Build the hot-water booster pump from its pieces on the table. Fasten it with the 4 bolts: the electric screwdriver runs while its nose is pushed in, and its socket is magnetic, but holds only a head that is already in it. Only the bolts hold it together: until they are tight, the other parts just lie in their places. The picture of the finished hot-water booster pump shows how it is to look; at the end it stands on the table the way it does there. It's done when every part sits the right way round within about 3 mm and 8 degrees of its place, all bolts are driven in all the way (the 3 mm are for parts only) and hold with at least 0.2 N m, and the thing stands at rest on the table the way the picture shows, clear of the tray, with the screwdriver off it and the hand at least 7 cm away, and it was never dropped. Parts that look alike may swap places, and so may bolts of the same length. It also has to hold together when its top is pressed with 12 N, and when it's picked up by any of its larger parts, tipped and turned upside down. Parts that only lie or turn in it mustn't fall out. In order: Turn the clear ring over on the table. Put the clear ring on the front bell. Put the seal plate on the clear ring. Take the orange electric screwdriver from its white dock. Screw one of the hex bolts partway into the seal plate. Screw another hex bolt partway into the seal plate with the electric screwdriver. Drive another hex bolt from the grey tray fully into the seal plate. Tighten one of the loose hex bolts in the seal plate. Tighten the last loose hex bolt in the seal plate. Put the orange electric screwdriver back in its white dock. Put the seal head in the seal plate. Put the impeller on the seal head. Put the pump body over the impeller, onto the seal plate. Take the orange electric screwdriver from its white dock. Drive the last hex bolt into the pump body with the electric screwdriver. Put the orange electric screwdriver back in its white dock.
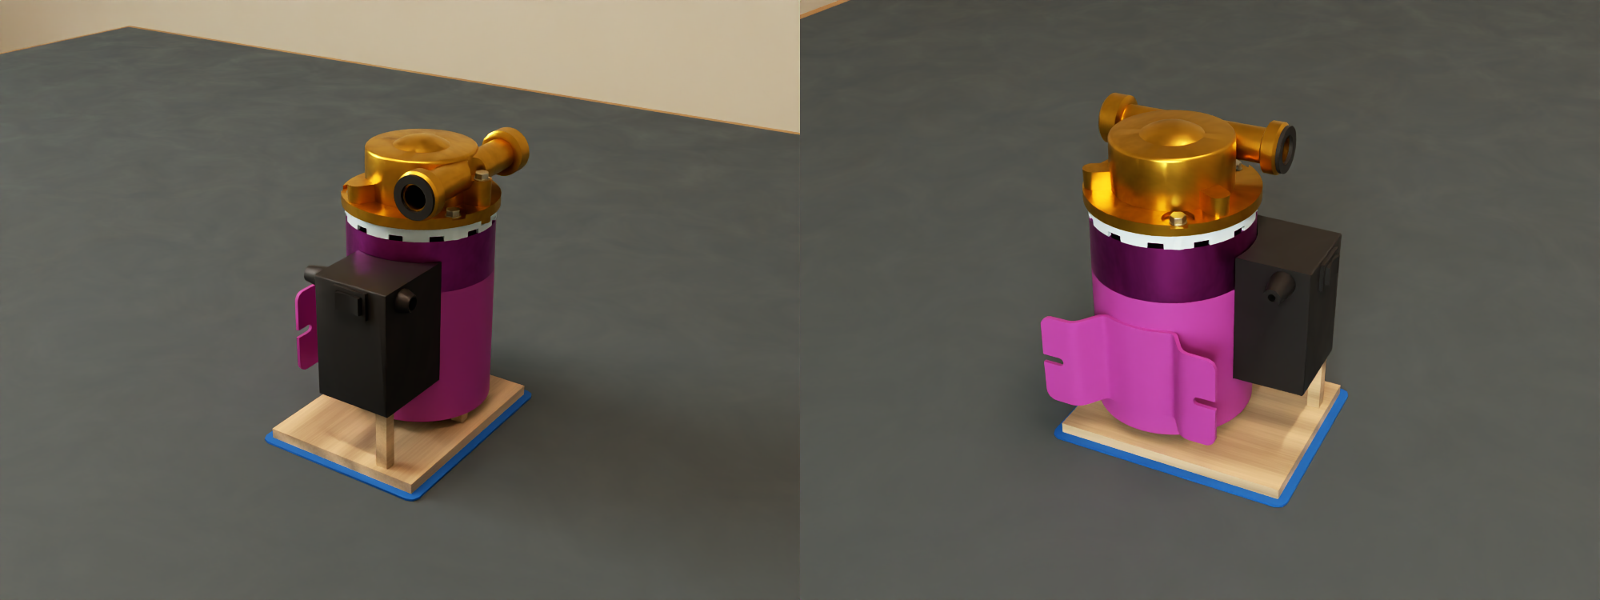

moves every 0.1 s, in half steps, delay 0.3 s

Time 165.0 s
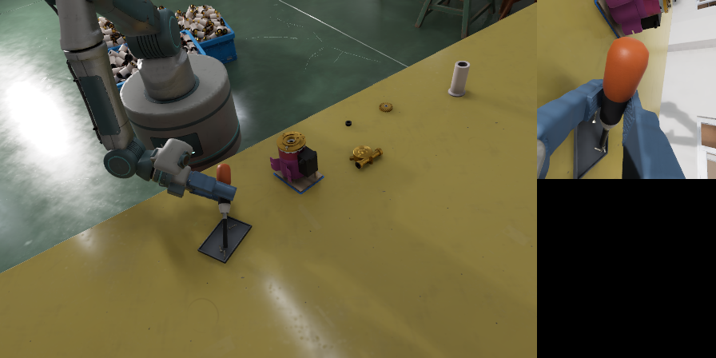C545 R457676416589545487534418453028e400556452

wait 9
R499496497500498500500
R497496492500496500500
R496498491
R496498494498498499500
R497500496496498500500
R499502497496498500500
R500502500494500499500
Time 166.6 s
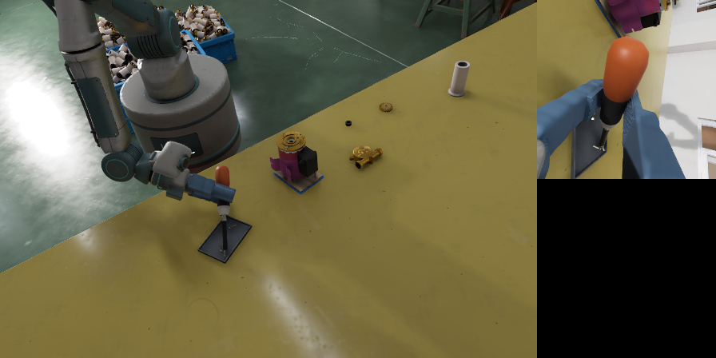C545 R456676414589544489535418454028e399557451

R499504502493502501500
R499504502493500501500
R499502502493500501500
R499504502495500502500
R501504503494498504500
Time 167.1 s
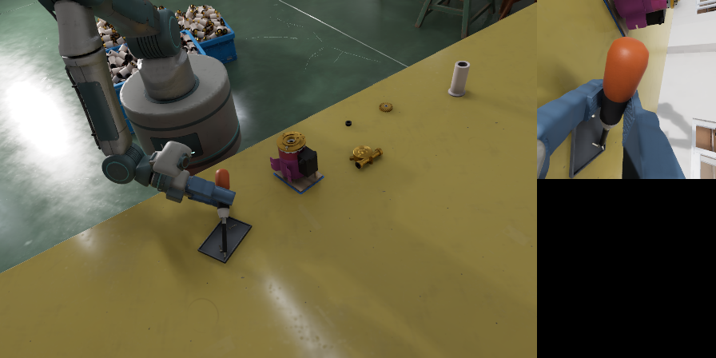C545 R456678413589544487535416459028e399558450

R500508504493494514500
R502510505491488527500
R501512507492486534500
R502512505493486535500
R500510504495484536500
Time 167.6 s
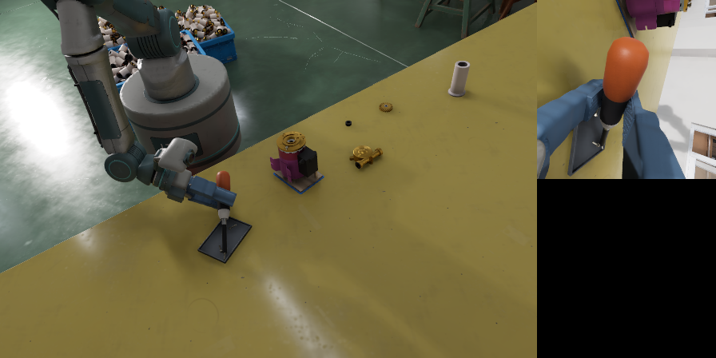C545 R456680414586549487543416466028e400558450

R500508504500484536500
R498506504500486536500
R497506505500486536500
R495506504498486535500
R495506504498486535500
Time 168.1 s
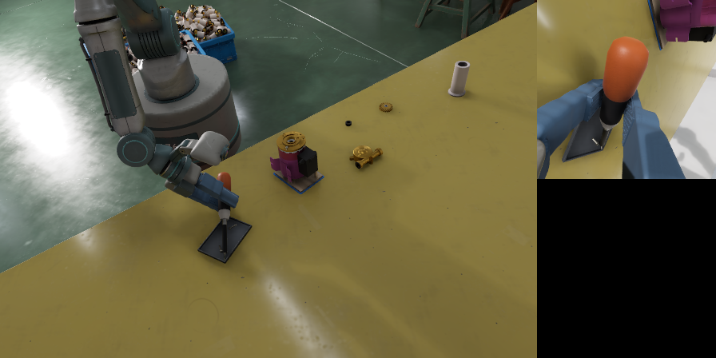C545 R456683415567574495571434477028e407550459

R495504504500486536500
R495504502500486536500
R494504504500484536500
R492504503500484536500
R492504503498486535500
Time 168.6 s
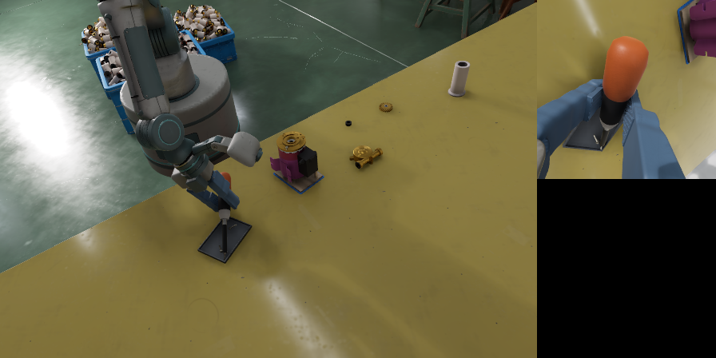C545 R455685416539592500591461487028e416546465

R492504503498486535500
R493502501500484536500
R491500500500484536500
R490500502499486533500
R492498503499488529500
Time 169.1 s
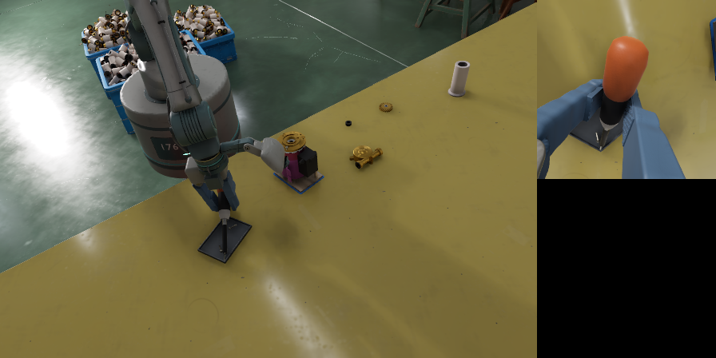C545 R454687417508600502600492500028e425546468

R495496506500492518500
R496492512
R496490521
R497488523
R499492515
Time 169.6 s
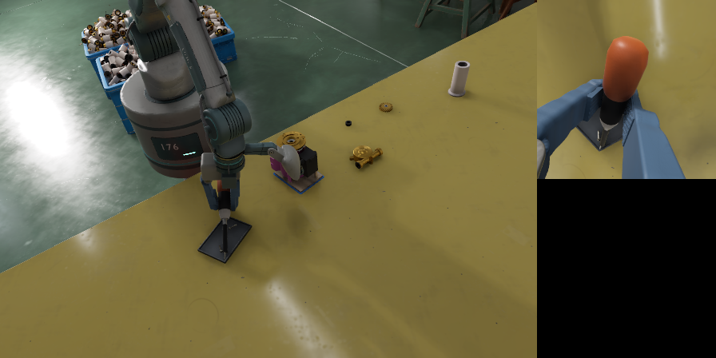C545 R452687417484599501598516509028e434549468

hold
hold
R496496503
hold
hold
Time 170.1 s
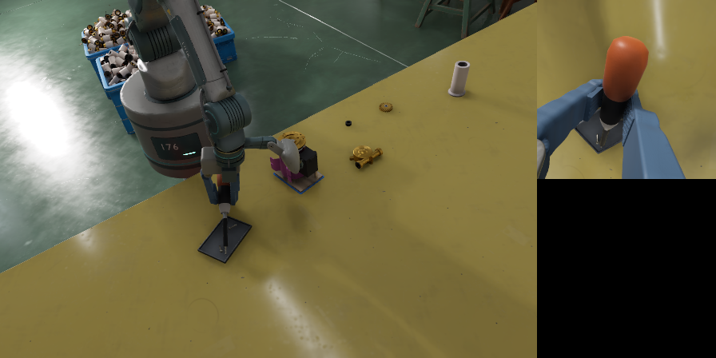C545 R452686421484599501598516509028e433547470

hold
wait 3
R497496501498498499500
R484494501501490494500
R465490502505480487500
R451488504505474482500
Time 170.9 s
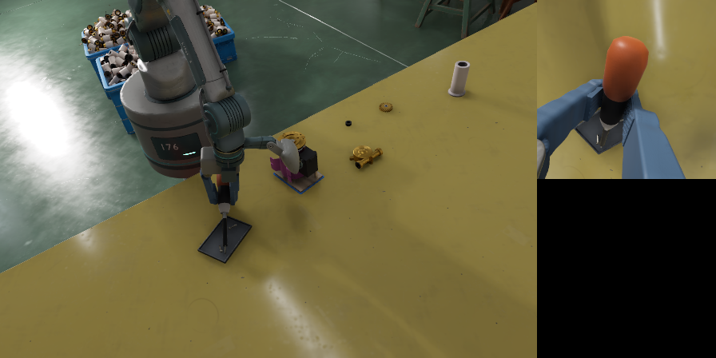C545 R452686421484599501598516509028e433547470

R448490505507472481500
R462490503508482480500
R481490502511496474500
R495488502515506472500
R502486501515512472500
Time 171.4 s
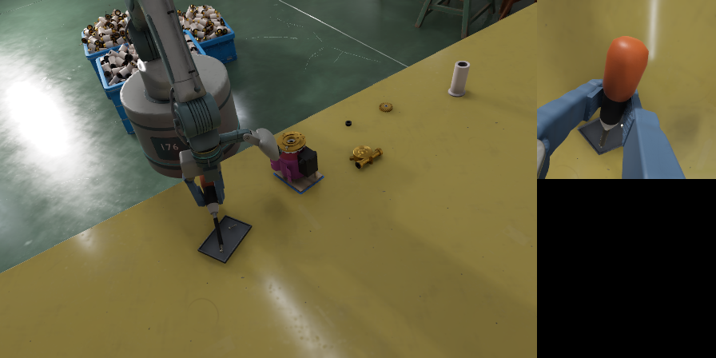C545 R443685421496600503596503528028e424543471

R507486499516514470500
R507486499516514470500
R505486498516516470500
R505486498516516470500
R504486497514516469500
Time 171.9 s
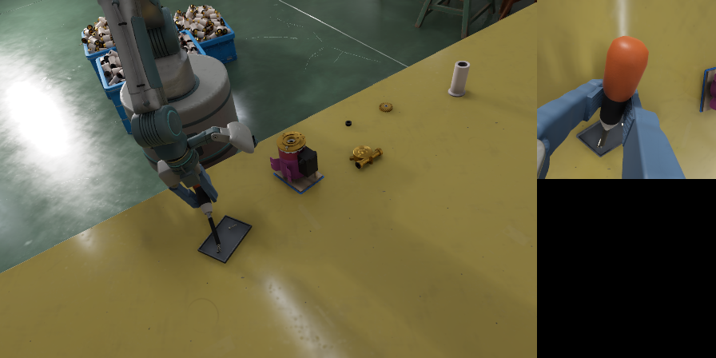C545 R442683421522597514594475522028e415544467

R504486497516516470500
R504486497516518470500
R504488497515518472500
R503486495515516472500
R503486495515516472500
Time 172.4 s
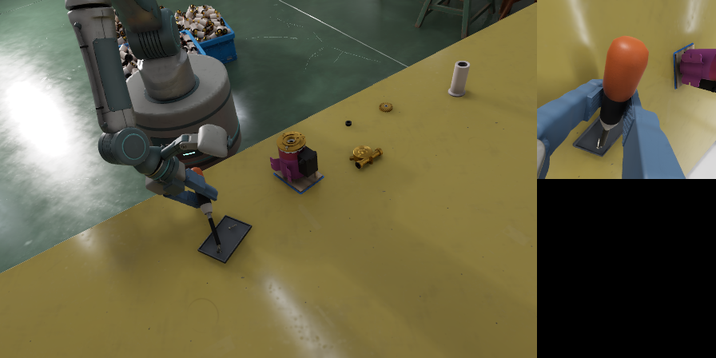C545 R443680420551583522585448503028e406548460

R502486496516518470500
R502486496516518470500
R502486496515518472500
R501488494514518473500
R499490497510512480500
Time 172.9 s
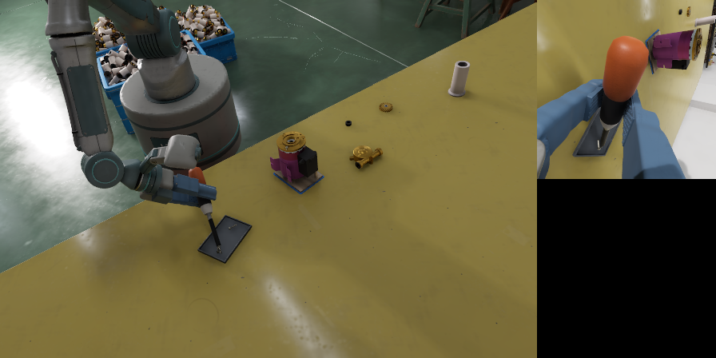C545 R444677418574563522567428482028e398555453

hold
hold
R501498503
hold
hold
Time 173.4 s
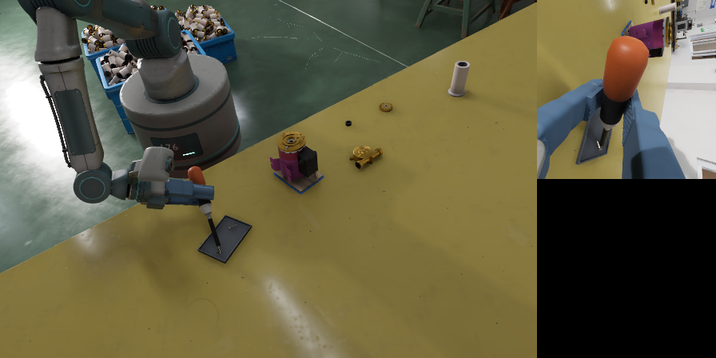C545 R444675417588544518548419467028e392561448

R501500503
R501502503
hold
R499500502
R499500502502500501500
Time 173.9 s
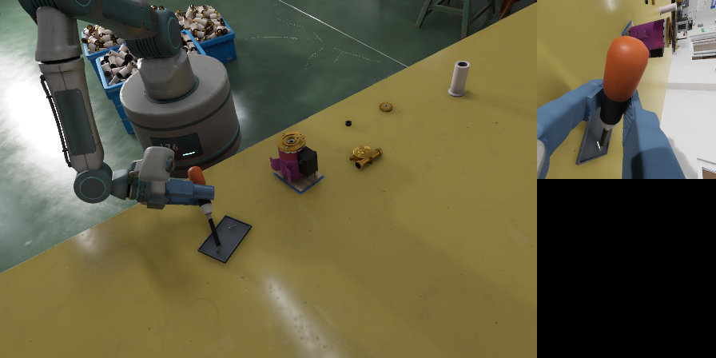C545 R444675417588545518548419467028e392561448

R499502502
hold
R499496502
hold
hold
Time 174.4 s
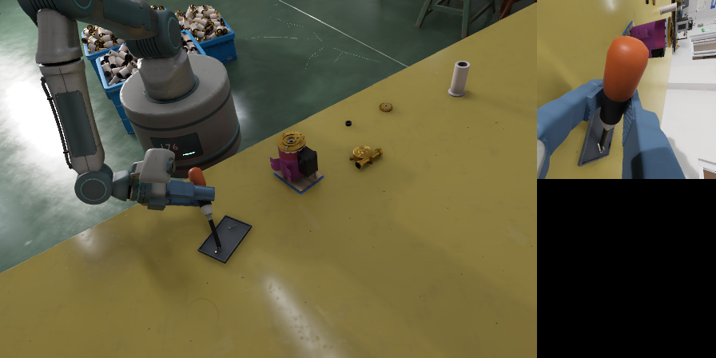C545 R444676417588545518548419467028e392562447

hold
hold
hold
hold
hold
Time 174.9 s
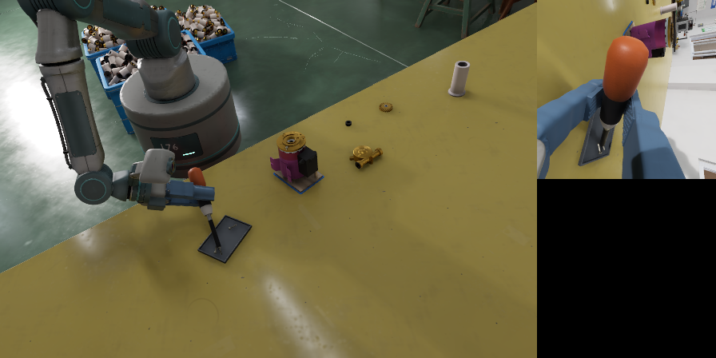C545 R444676417587545518549419467028e392562447

hold
hold
hold
hold
hold
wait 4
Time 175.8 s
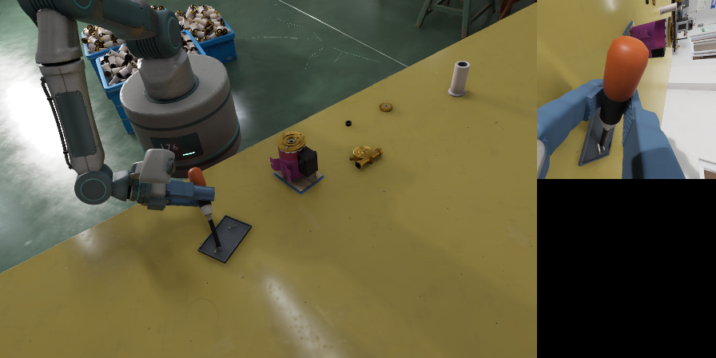C545 R444676417587545518549419467028e392562447

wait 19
R503490508
R506476519
R510466525
R515466523
R514478516
R508488506
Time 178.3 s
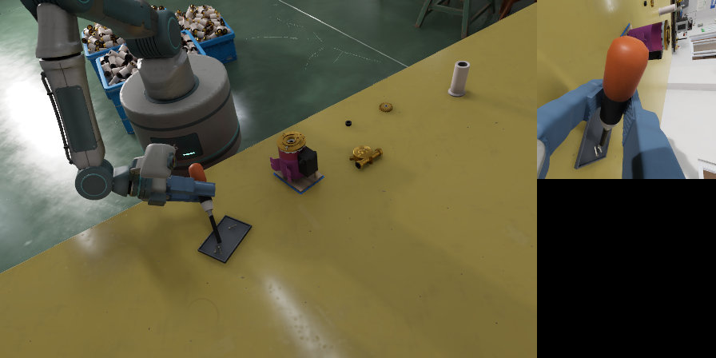C545 R445673419587545518548419467028e393560449

hold
hold
hold
hold
hold
hold
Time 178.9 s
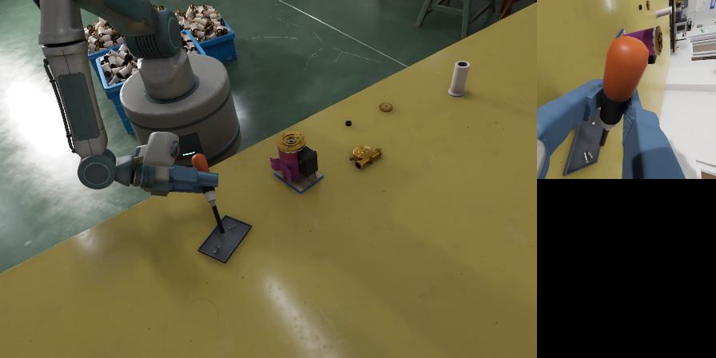C545 R447670422587545518549419467028e394556453

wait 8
R499496502499498502500
R497490501498492508500
R497484501496484516500
R499486502495476522500
R497492501493474526500
R498496499493472526500
R496496498492472525500
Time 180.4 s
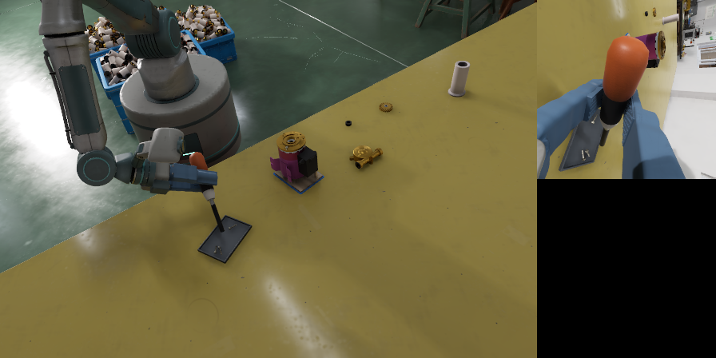C545 R447668422582552525557423473028e396554455

R497496496490472524500
R497494496488472523500
R497496496489472521500
R496496495487472520500
R496496495487470520500
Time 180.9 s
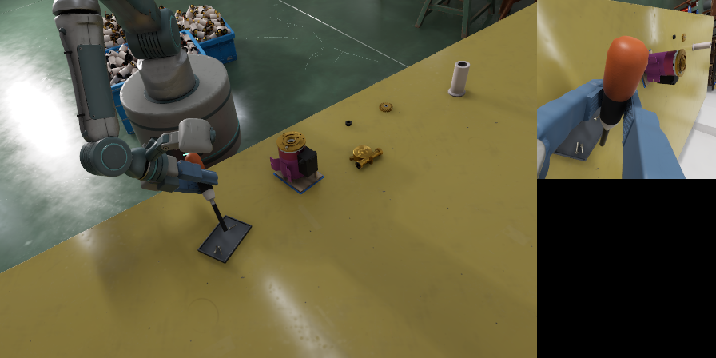C545 R446667421559571538578438496028e404550458

R496494494485470520500
R496494494486468518500
R495492493486468518500
R495494493487468516500
R496494494486468515500
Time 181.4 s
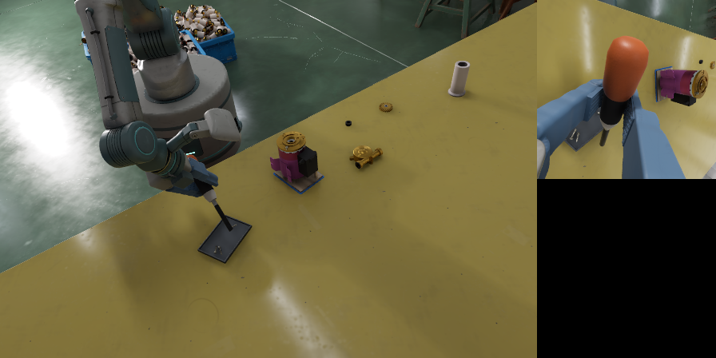C545 R446667419533585541586455525028e412548461

R496494494486468513500
R497492492486466513500
R496492491489466512500
R497490492489466512500
R496492494490466511500
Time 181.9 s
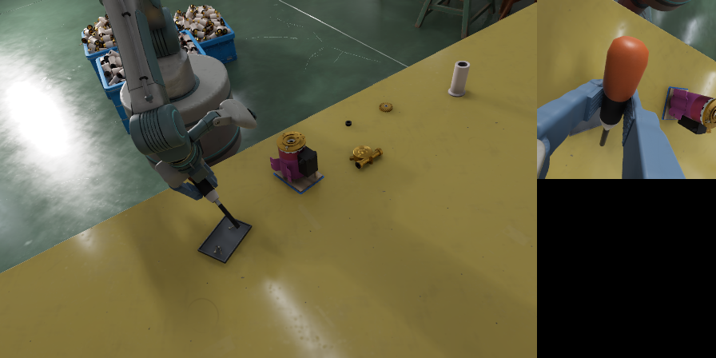C545 R445666417508593537578471555028e418547464

R497492492490464511500
R496492491492464512500
R497490492492464512500
R497490492495464511500
R496490491494464512500
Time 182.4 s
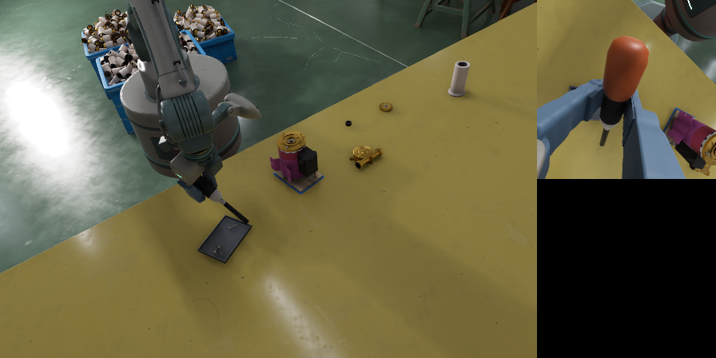C545 R445665414487596527558485580028e424546467

R496492491495466513500
R497490492495466513500
R498490490497466514500
R497490492496466516500
R497492492496466516500
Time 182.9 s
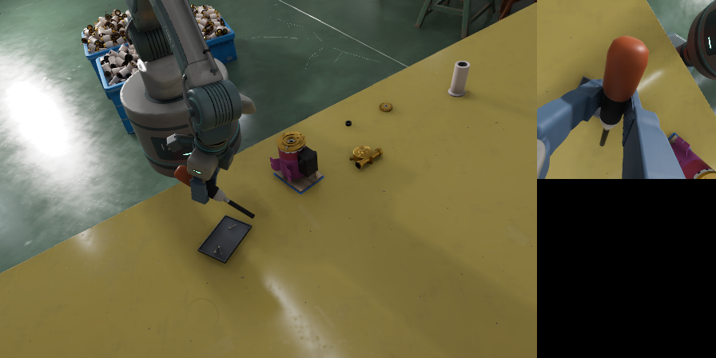C545 R444664411469594515530495595028e429546470

R497490492496466516500
R497490489497466519500
R498490490496468521500
R498490490494468520500
R498488490494468520500
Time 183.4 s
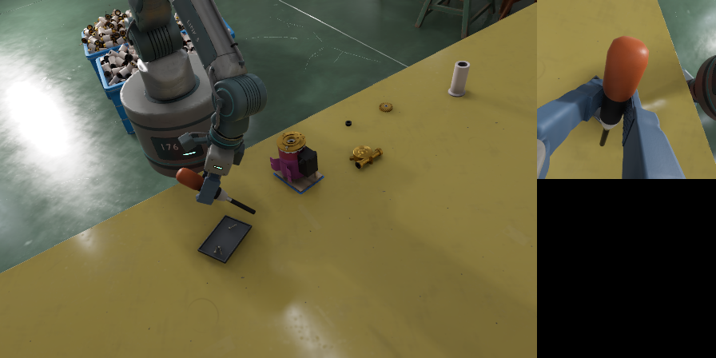C545 R444662408453589499498500600028e434546472

R497488489494470521500
R499488488491470522500
R499488488491470522500
R500488491491470522500
R500488491488472523500
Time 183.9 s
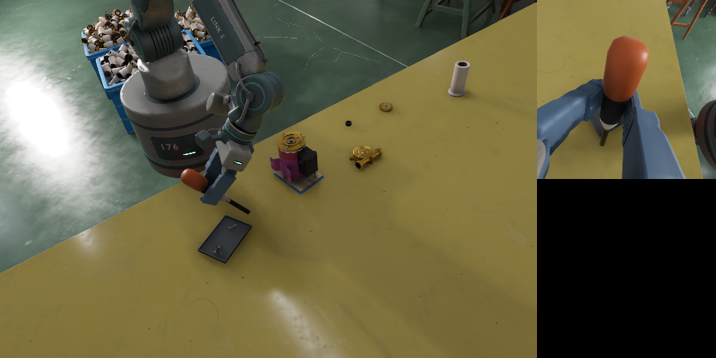C545 R444660405440577480469501595028e439547474

R501488489486472522500
R501488489486472522500
R499490488485472521500
R501490489483472520500
R503490490481474519500
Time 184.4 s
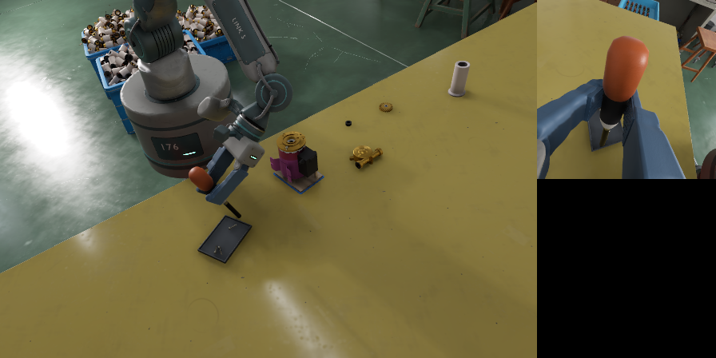C545 R444658402434561455444501583028e444548477

R503490490481474519500
R502496492482476518500
R500506496487482511500
R499512497492490507500
R498506499496496503500
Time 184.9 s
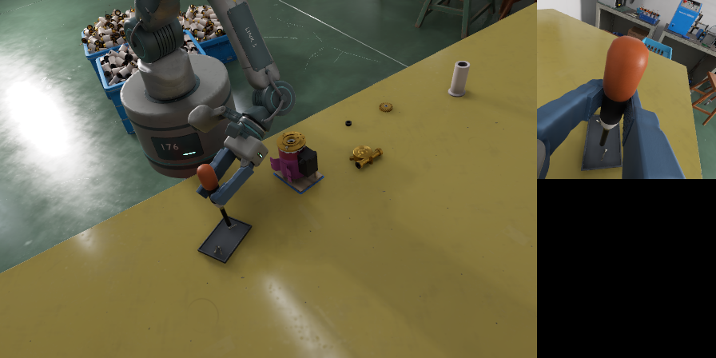C545 R445657398439539431425500566028e449550478

R499500502
hold
hold
hold
hold
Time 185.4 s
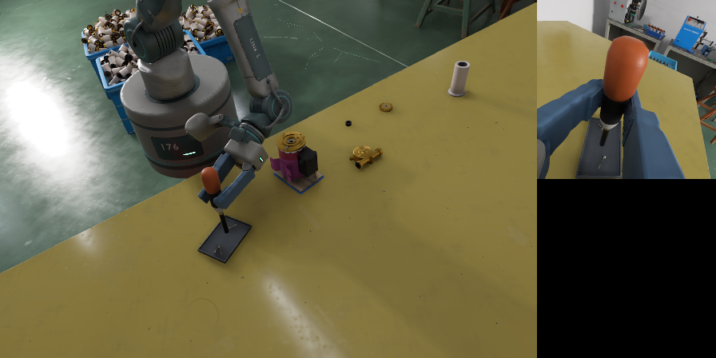C545 R445659397443533425421500561028e452553476

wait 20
R498496504
R498496508
R499496511498498499500
R500496513
R500496513
R499496511
R499498511
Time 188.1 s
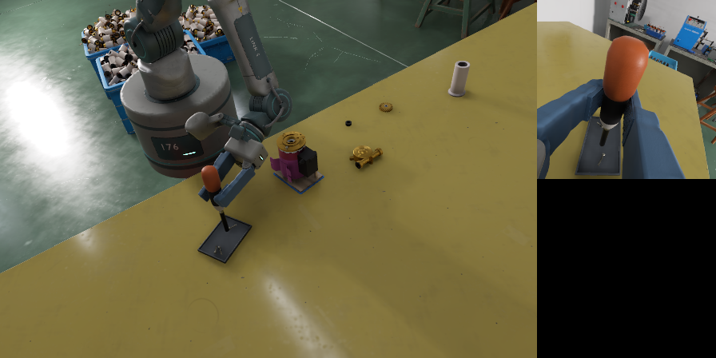C545 R445659399443532424420501560028e452553477

R499498511
R499498511
R499498511
R499500511
R499502506
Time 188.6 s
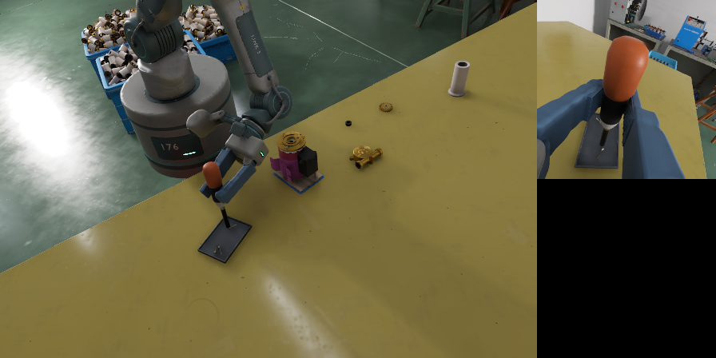C545 R446659401443532424420501560028e453552478

R498504504
R499502502499500497500
R499500502
hold
R498500504500500500500
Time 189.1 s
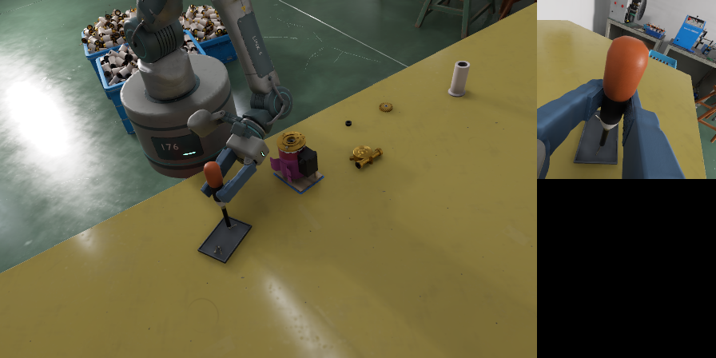C545 R446660403443532424420501560028e454553478

hold
R499500502
hold
R497500501
hold
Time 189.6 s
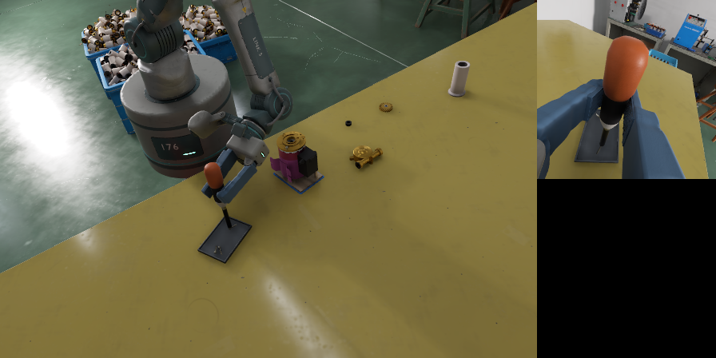C545 R446661403443533424420501560028e454553478

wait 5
R499494502
R498482504
R498470504
R499468502
R497476501
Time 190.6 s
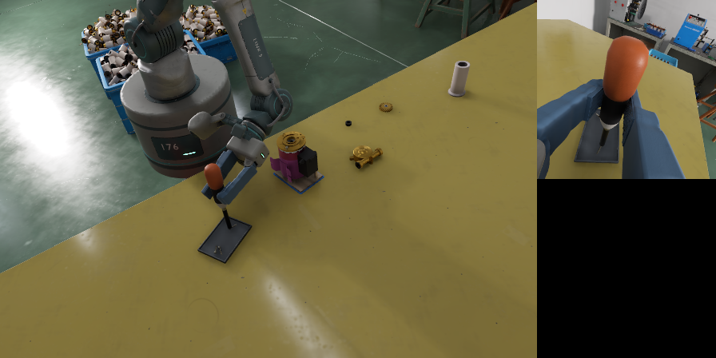C545 R446662403443533424420501560028e454554478

R497486501
hold
hold
R499496502
hold
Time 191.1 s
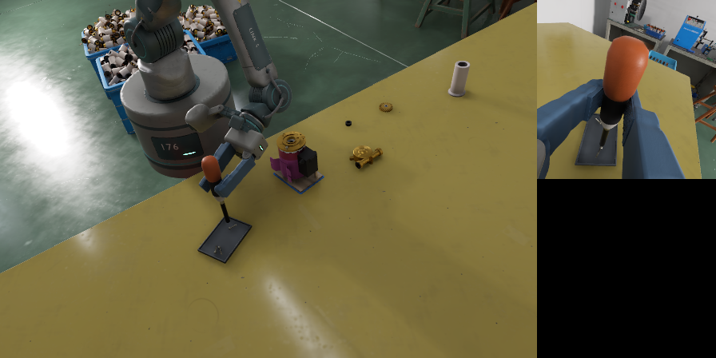C545 R446656403444533424420501560028e451550480

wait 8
R497496501
R490490493
R482486482500502500500
R482498482
R489516490
R496516498
hold
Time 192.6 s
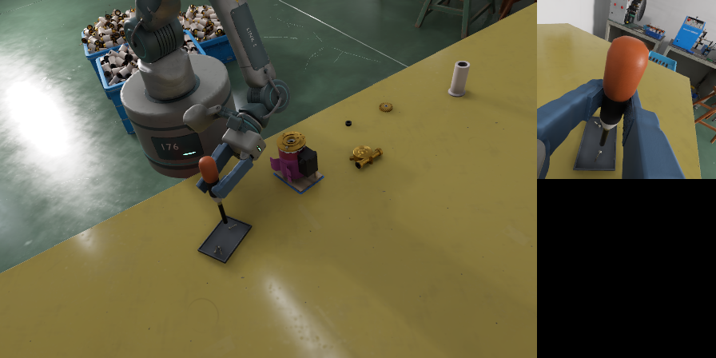C545 R444655401443533425420501561028e450549480

hold
hold
hold
hold
hold
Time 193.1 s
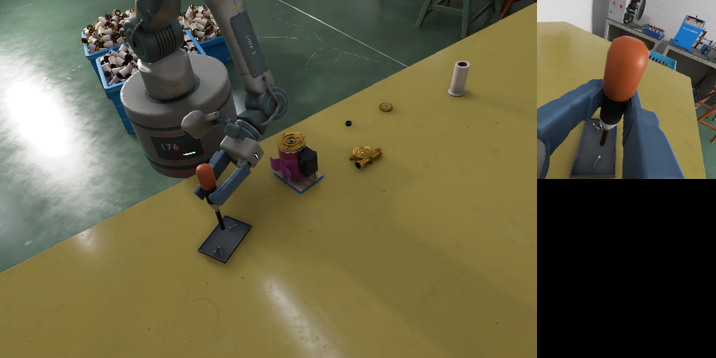C545 R443658399443533425421501561028e450551477

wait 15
R499494502
R497478501500504500500
R496464500500508500500
R492468494500518500500
R488482485500528500500
R485494477500534500500
R483500476498534499500
R484502478498534499500
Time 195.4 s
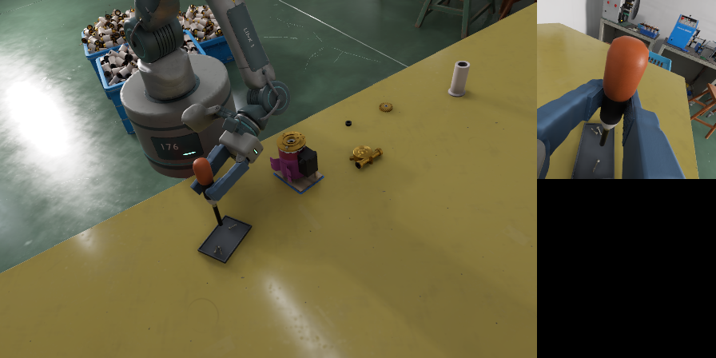C545 R442653398438533429425501566028e449550478

R484504478498534499500
R486506479500532500500
R486510479499530502500
R490516488497522501500
R495518497498512499500
